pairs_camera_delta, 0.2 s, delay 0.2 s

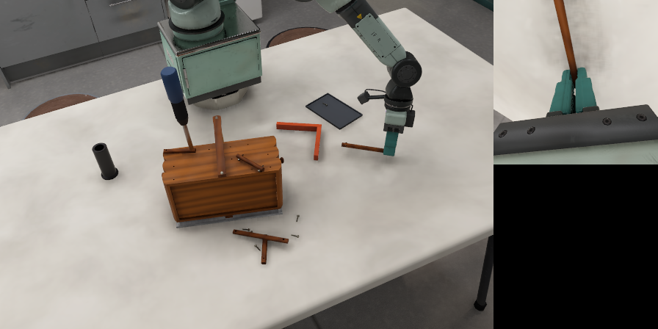R 382 -40 1257, 0 86 51, 31 -49 82, 8. Camera 920, -8 -71 -70

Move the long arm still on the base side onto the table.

position x=+0 y=+4 z=+4 rotation rx=+0.0 ry=+0.1 rz=+0.0 grip=-4
